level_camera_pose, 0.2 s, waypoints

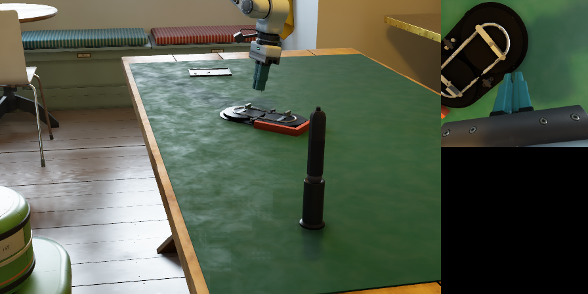R 114 504 1923, -16 98 -8, -46 0 89, 5. Base. Camera 578, 0 34 94, 100 0 0
R529626731484598492454500589005 B500500500

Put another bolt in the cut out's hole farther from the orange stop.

R530626728487599498483500599005
